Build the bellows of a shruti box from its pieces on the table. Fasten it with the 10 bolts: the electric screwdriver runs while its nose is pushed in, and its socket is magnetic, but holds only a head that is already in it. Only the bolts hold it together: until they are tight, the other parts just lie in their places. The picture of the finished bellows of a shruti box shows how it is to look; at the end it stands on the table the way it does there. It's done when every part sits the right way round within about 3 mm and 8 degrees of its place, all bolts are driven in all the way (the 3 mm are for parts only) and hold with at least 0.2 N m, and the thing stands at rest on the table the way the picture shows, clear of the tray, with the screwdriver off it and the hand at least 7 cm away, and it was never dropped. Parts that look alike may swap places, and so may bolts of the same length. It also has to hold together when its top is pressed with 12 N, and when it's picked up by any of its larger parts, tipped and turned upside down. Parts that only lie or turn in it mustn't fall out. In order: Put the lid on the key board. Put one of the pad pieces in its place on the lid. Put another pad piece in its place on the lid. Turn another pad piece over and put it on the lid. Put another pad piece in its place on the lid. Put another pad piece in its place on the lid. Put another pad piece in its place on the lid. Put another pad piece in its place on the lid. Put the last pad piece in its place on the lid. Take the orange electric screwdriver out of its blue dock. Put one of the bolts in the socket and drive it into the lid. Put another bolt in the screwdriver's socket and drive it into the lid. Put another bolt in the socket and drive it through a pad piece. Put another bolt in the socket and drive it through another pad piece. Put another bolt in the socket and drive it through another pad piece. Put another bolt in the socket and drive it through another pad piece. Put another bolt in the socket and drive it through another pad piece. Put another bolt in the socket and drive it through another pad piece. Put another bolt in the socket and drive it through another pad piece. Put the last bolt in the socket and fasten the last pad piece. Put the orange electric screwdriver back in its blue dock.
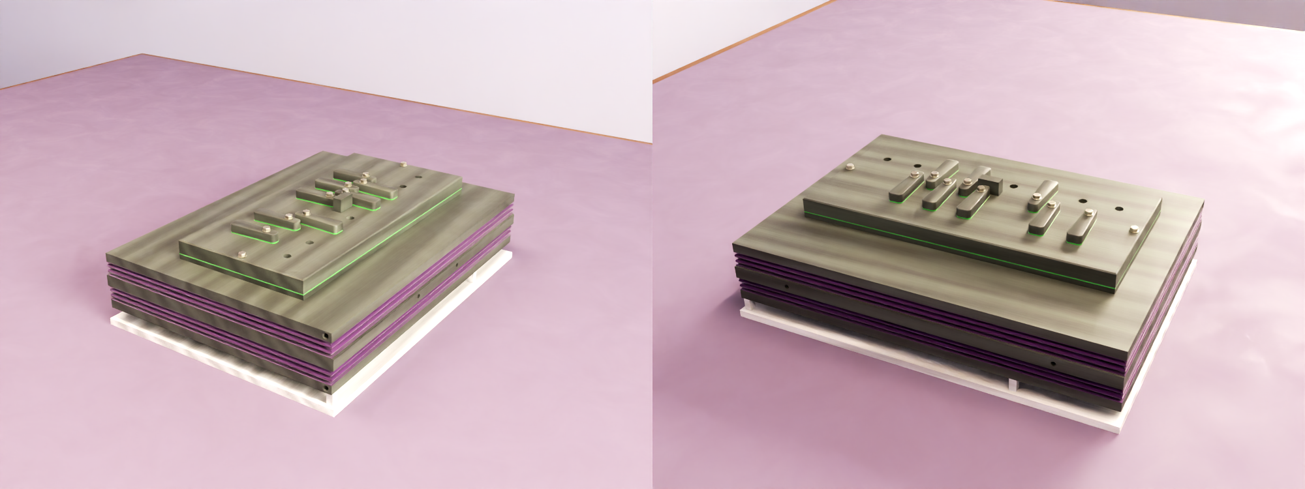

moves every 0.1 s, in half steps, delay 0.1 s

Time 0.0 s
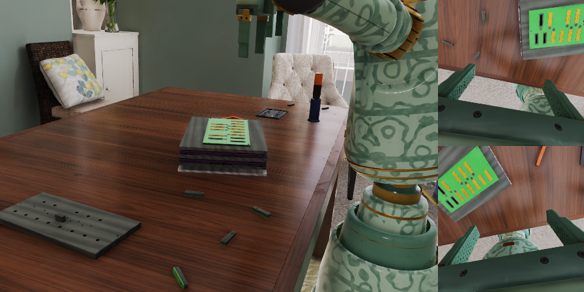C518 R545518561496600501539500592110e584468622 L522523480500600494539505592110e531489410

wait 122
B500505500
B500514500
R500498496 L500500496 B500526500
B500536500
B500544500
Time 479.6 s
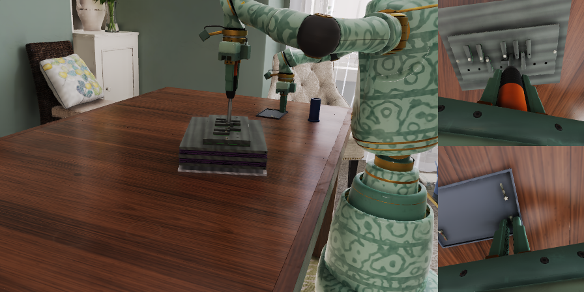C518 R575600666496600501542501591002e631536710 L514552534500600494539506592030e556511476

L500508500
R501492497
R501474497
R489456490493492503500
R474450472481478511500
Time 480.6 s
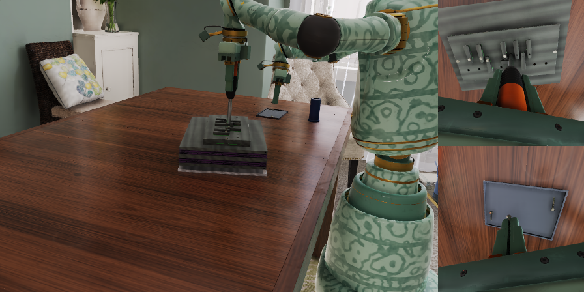C518 R563589653481594470506531595002e631538709 L513552534500600494539506592030e556511476

R444482440468460541500
R444480440471462544500
R443478438472462545500
R442478441474466549500
R443478442473468552500
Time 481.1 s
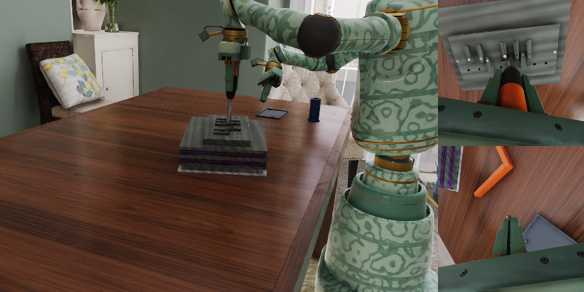C518 R547583636465568436454547575002e628551701 L513552534500600494539506592030e556511476

R446476443474472554500
R448476444476474555500
R450476444477478556500
R448476444478482558500
R449478451481486555500
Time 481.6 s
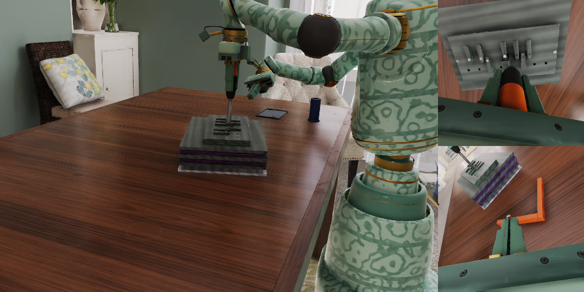C518 R533577622457532416419528552002e624565686 L513552534500600494539506592030e556511476

R454482457484490547500
R463486466487494539500
R473490475491498528500
R484494483493498519500
R491496489495498513500
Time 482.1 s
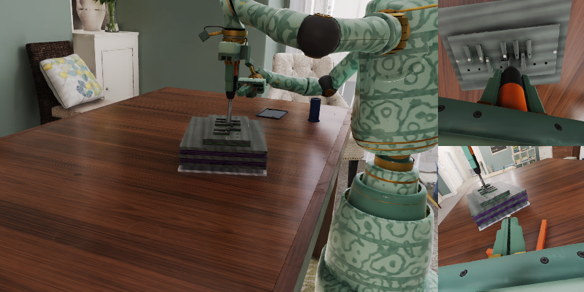C518 R523573614455509411411505545002e619571673 L513552534500600494539506592030e556511476

R495496494497500508500
R496496495498500505500
R497498497
hold
hold
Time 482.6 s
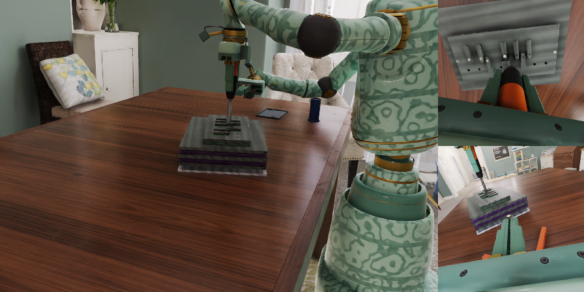C518 R522573613456505411411502545002e618571671 L513552534500600494539506592030e556511476

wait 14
L500502500
L500490500
L500476500
R502498499501500502500 L500462500
R502498499 L505450515
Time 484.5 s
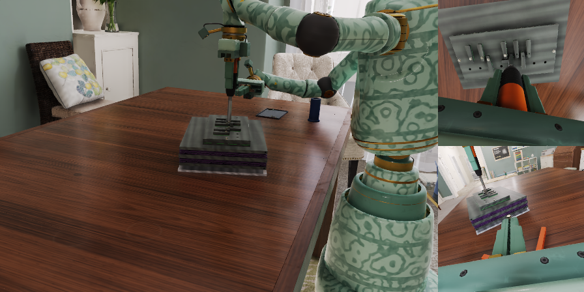C518 R522573613456506411411502545002e618571671 L513549534500600494539506592030e555511476

L509454549
L512464580
L514476599
L517484604
L516488607
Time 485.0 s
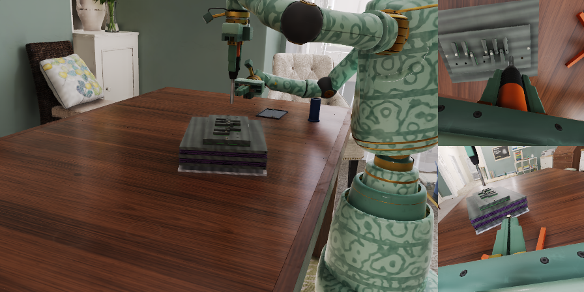C518 R522573613456505411411501545002e618571670 L516540554500600493539506592030e546504489

L514488608
L512486609
L512484609
L515482610
L515482610e483486598
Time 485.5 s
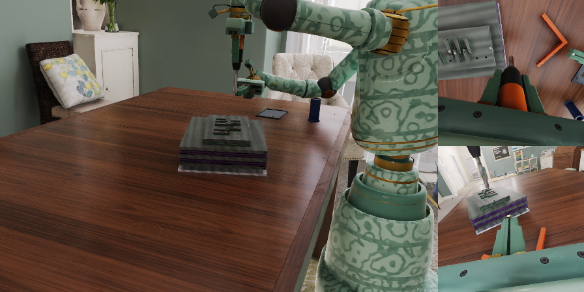C518 R522573613456505411411501545002e618571670 L520537582500600493539506592030e537498513

L516484607
L516490603
L512494595
L509496582
L507498563
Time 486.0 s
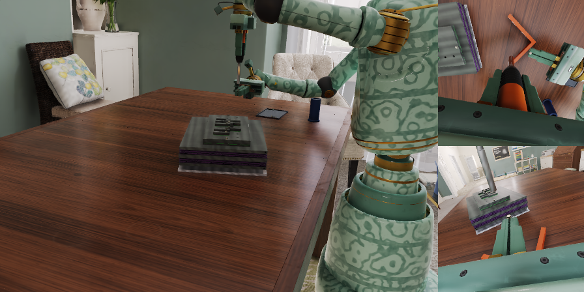C518 R522573613456505411411501545002e618571670 L523535608500600493539507592030e537495537

R502498499 L505498544
L502498530e502508530
L504498518
L503500512
hold
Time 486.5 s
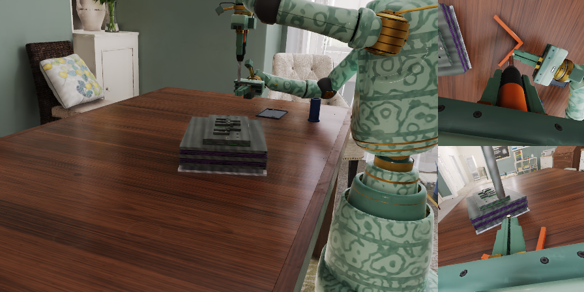C518 R522573613455505411411502545002e618572671 L524535615500600494539506592030e538496544

L503498503
hold
L502498499
hold
hold
hold
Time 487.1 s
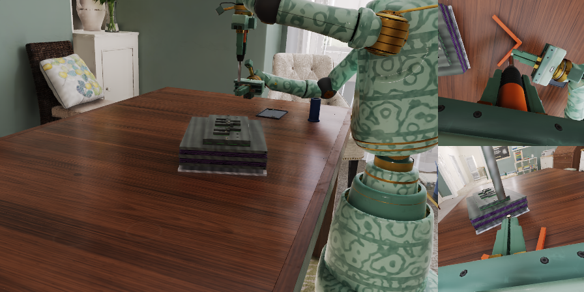C518 R522573613456505411411501545002e618572671 L524535616499600494539506592030e538496545

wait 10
R502498499
R502490499
R501482497
R500478496
R502476495
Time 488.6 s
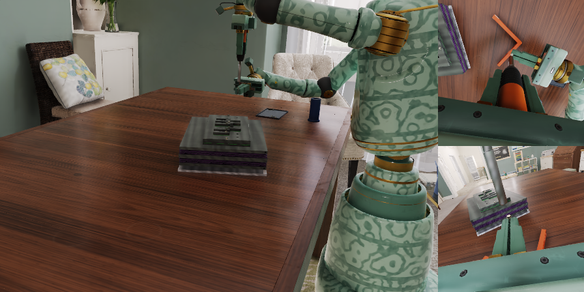C518 R522570612456506411411501545002e618571671 L524535616499600494539506592030e538496545

R501478497
R502482499
R502486499
R502486499
R500486500
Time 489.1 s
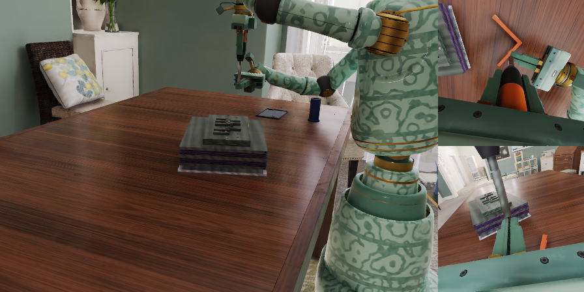C518 R522566612456506411411502545002e617570673 L524535616499600494539506592030e538496545

R500484500
R500482500
R501482502
R503484501
hold
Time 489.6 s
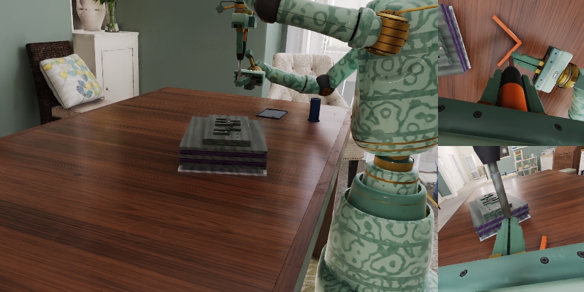C518 R522564612456507411411502545001e617569674 L524534616499600494539506592030e538495545

R502494499
R499500498
R500506500
R502506499
R502504499
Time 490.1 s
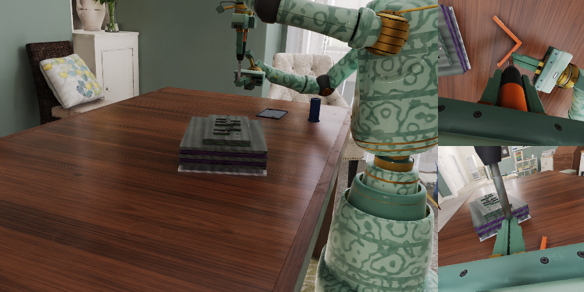C518 R522564612456506411410501544001e617570673 L524535616499600494539506592030e538496545

R502502499
hold
hold
hold
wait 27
R500500500500500500514
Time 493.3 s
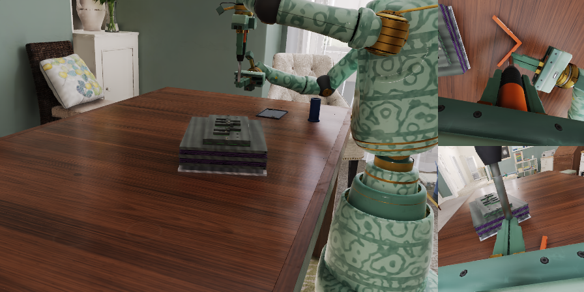C518 R522565612456505411410501544000e617570673 L524535616499600494539506592030e538496545

hold
hold
hold
R506496508
R512494527
R523496547505500502495
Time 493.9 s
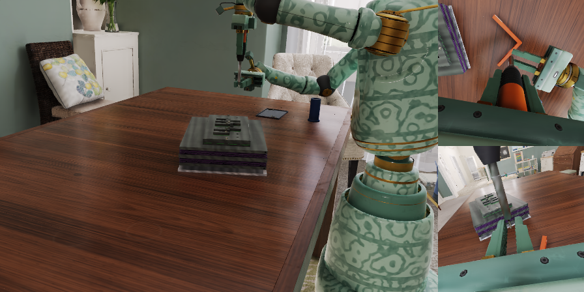C518 R522565613456505411410501545015e617570673 L524535616500600494539506592030e538496545

R536502560519498509500
R541508562533494516500 L500496491
R542518554547490521500 L496494471
R537524543555486525500 L491490447
R536526541557482525500 L489486422
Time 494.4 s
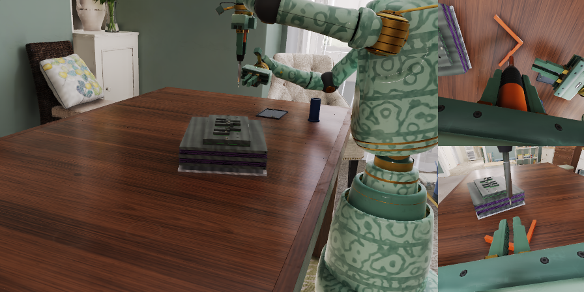C518 R532568628458524413410479538009e626566687 L523535612499600494539506592030e537495540

R535526543559478524500 L487488409
R534524546558474522500 L488494405
R531524545556472521500 L487500403e502512413
R531524545554468517500 L486502401
R534524546553466515500 L485504399
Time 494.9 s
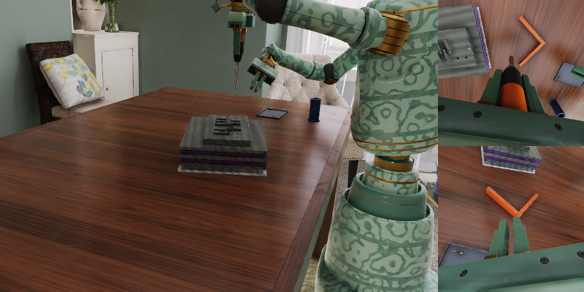C518 R540575641467559426414450499009e627558696 L519534589499600494539506592030e537497516

R538524544552464514500 L483502396
R540524545552460509500 L485502395
R539522546552458507500 L486502397
R539522546548456505500 L484502397
R539522548547454503500 L485502399e534520430
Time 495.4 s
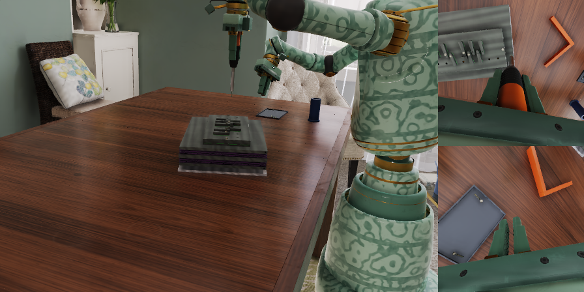C518 R549581654481585452429454447009e628550702 L515535562499600494539506592030e544500494

R540522550546452499500 L487506407
R541520552544452495500 L489516422
R538518549539454493500 L491524441
R531514543533460491500 L493524461
R525510535527466492500 L497522475
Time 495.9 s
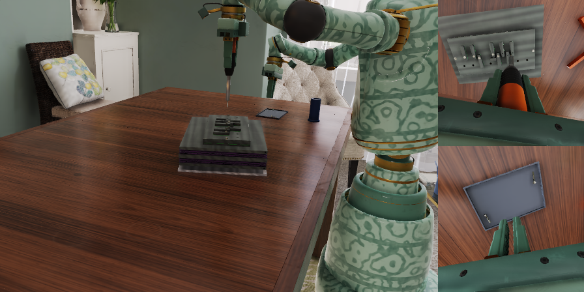C518 R558586667497598483460483410009e628544705 L512539542500600494539506592030e550505482

R518506525519476494500 L502516484
R513504514513484494500 L501510488
R508502507509488496500 L500506491
R504502505507492497500 L502504495
R504500505504496498500
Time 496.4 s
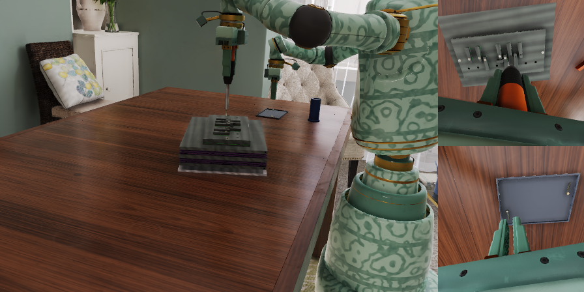C518 R562588672504600497477498403009e627543705 L511543538500600494539506592030e552507480

R503500503502498499500
hold
hold
hold
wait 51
R500506500500502500500e500512496 L502500499
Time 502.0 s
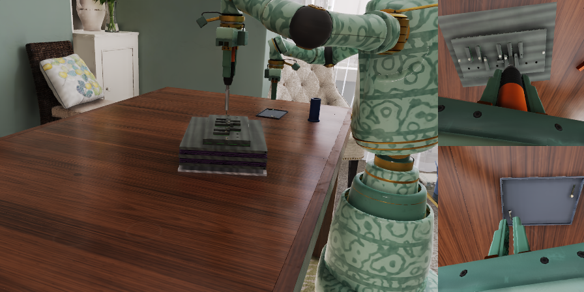C518 R562588673505600499478500402009e627542705 L511543538500600494539506592030e552507480

R495522504500508500500 L504504498
R493536508500512500500 L504508498
R491540509500512500500 L504504498
R489536505500510500500 L503502497
R492526501 L503504497
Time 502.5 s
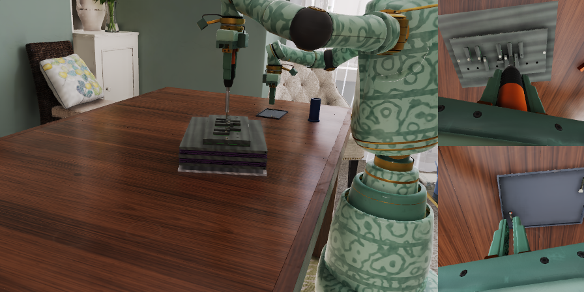C518 R560594674505600498471500404009e627547703 L512545538500600494539506592030e552508479

R496516500501504502500
R499512498 L502504499
R502510499 L500502500
R502508499 L500504500
R502506499 L500504500
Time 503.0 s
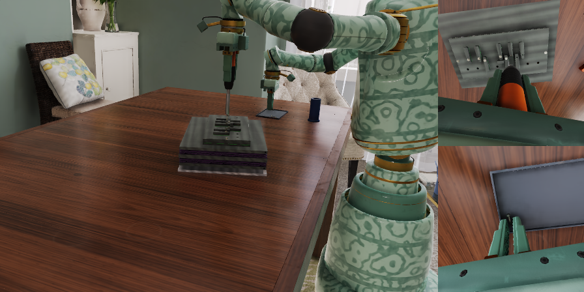C518 R559599674504600498468500405009e627550701 L512546537500600494539506592030e553509479

L502504499
L502504499
hold
hold
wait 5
L502500499
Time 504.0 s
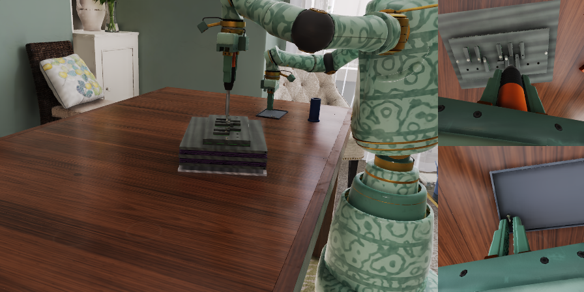C518 R559599674504600499468500405009e627550701 L512547537499600494539506592030e553509479

L502496499
L500496500
hold
hold
L501500502
L503502501
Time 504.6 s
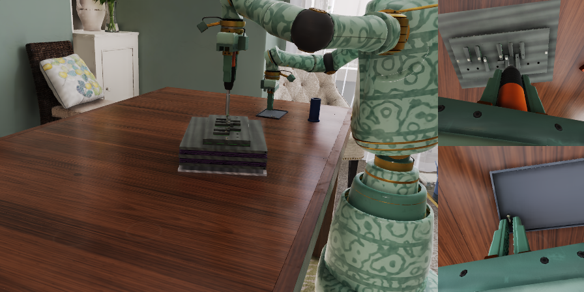C518 R559599674504600499468500405009e627550701 L512547537500600494539506592030e553509479

L503504501
hold
hold
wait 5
L500500500
L500496500
